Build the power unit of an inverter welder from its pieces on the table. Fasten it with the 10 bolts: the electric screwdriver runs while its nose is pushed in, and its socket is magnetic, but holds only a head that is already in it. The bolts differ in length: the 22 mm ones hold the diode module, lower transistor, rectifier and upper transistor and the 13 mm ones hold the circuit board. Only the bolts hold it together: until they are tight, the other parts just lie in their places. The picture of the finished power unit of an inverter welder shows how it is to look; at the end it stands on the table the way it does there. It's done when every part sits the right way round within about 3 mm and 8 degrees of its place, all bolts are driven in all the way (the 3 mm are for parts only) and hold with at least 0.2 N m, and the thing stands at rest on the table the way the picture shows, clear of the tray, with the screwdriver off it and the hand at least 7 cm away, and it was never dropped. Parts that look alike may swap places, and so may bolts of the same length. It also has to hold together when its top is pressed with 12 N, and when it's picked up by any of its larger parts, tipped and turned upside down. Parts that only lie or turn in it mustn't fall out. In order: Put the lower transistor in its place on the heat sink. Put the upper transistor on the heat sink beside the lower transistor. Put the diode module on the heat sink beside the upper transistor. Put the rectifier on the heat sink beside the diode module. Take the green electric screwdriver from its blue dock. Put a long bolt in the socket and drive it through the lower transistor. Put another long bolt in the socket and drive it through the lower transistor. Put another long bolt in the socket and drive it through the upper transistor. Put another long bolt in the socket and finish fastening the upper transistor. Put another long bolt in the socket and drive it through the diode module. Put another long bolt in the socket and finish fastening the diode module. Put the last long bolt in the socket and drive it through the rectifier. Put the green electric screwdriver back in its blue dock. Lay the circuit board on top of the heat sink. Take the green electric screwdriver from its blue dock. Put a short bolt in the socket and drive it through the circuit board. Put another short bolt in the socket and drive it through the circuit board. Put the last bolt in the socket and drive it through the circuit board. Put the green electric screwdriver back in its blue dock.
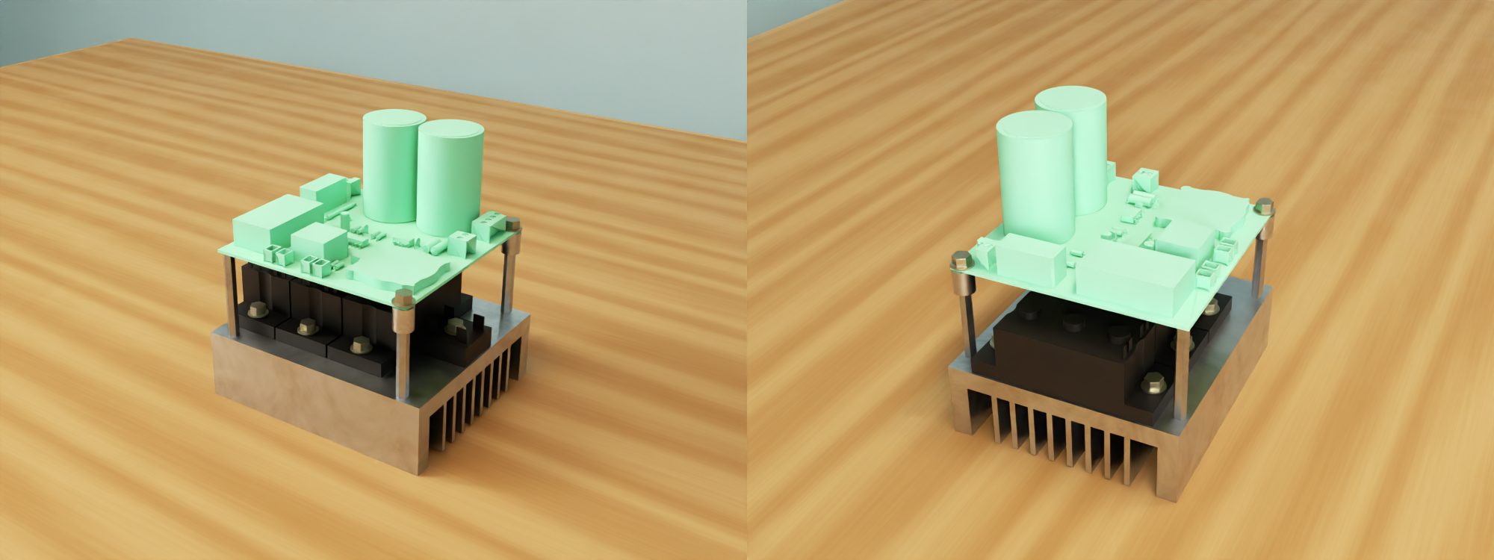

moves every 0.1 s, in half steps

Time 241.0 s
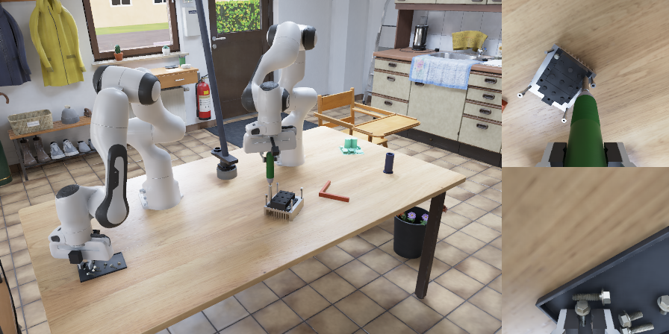C524 R353713516499600499599501488006e395572570 L512655595500600499401500485030e543554699

R500500500500500500497
hold
hold
hold
R500500500500500500505
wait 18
R500498500
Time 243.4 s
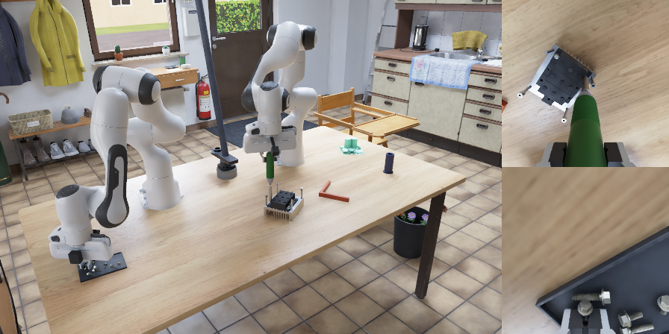C524 R353713516499600499599501488004e395572570 L512655595500600499401500485030e543554699

R500490500 L500500500
R500478500 L500502500
R501462502502502499500 L500504500
R506450501504506495500 L500504500
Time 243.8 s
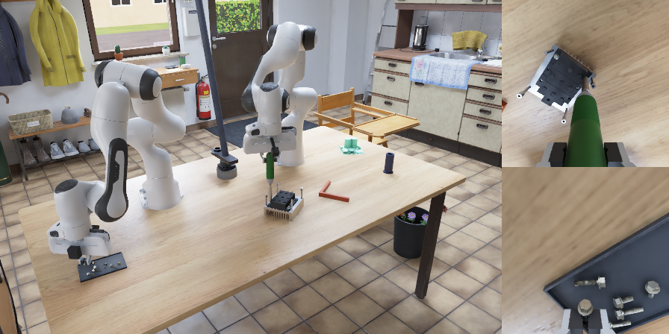C524 R353707516500600500599500487004e396569574 L512656595500600499401500485030e543554699

R525436504504512489500 L500506500
R550426513508518484500 L500508500
R574428522509522486500 L500508500
R590442528510526487500 L498508501
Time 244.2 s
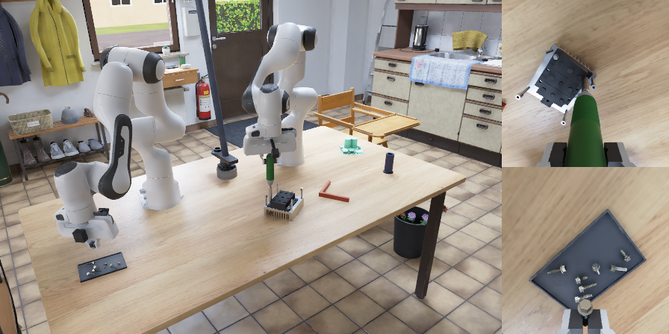C524 R365693519510599504596491472004e397559588 L512658595500600499401500485030e543554698

R600456531510526487500 L498510501
R601464532510524490500 L500510500
R604470533508522491500 L500510500
R607474530508522491500 L500512500
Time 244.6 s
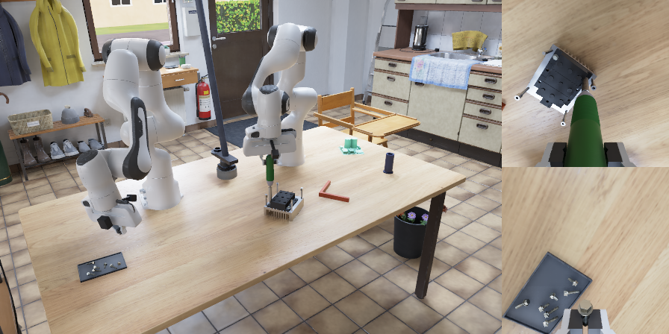C524 R387685526518598507588487454004e396553603 L512658594500600499401500485030e543555697

R605480531508522491500
R604486533510520493500
R604488533511520492500
R605490531510520490500
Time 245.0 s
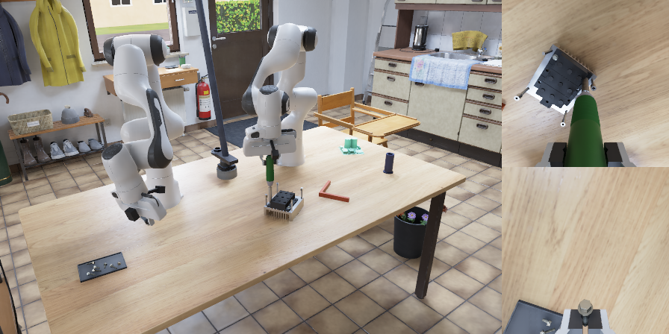C524 R410682533525596510578486439004e395551611 L512659594500600499401500485030e543555697

R605490531512520489500 L501510502
R607492533512518489500
R607494533512518486500
R608498532514518485500 L500514503
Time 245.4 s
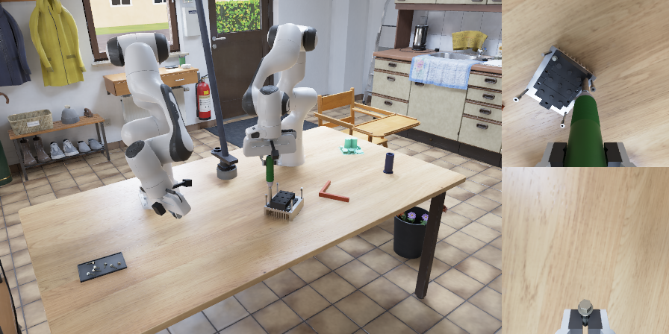C524 R430681539533593514569486429004e397550614 L512659594500600498401499485030e543555697

R611498532517516482500 L501510504
R612500534517516480500
R612498534519516476500
R611498532523514473500 L501512502
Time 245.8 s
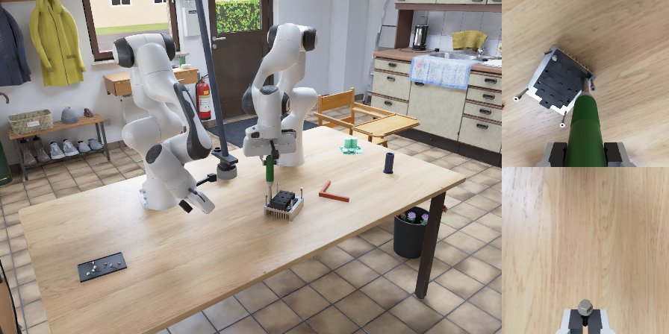C524 R457680548550584521555488418004e403551612 L512659594500600499401500485030e543555697

R614496533523512468500
R614498533527512463500
R611500532531510457500
R609500533533510451500 L500512503
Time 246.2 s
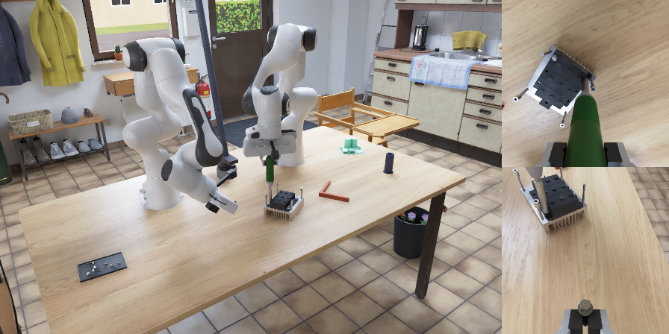C524 R481680555572561532546492411004e413554606 L512659594500600499401500485030e543555697

R607500530533508448500
R605500527533506448500
R589498523530506453500 L501512502
R573498521524504462500
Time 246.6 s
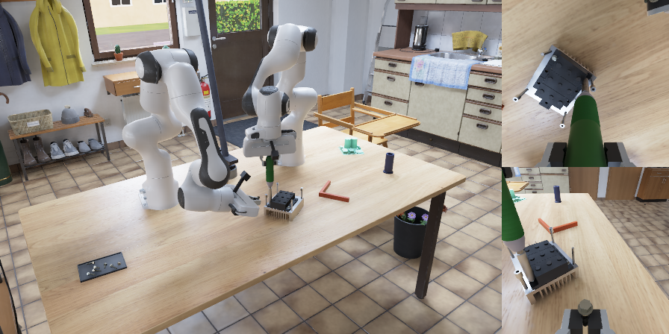C524 R502680562589525539540498409004e425562594 L512659594500600499401500485030e543555697

R550498513517502472500e537532473 L501514504
R530502507510502483500
R516502501
L501512502
